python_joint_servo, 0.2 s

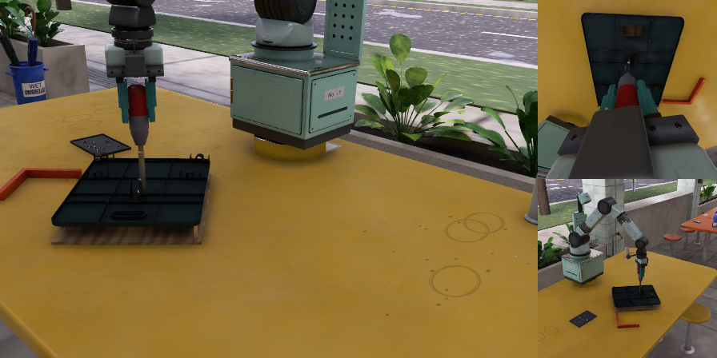R joints -5 39 6 100 -6 42 -43, 495 53 204, 0 0 -100, 84 -54 0, 35. Camera 1030 854 479, -69 -61 -39, -67 74 2
arm.servo_j([-0.092, 0.674, 0.106, 1.738, -0.105, 0.730, -0.749])
arm.gripper.move(0.035)

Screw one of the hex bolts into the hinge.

arm.servo_j([-0.092, 0.676, 0.106, 1.739, -0.105, 0.728, -0.749])
arm.gripper.move(0.025)
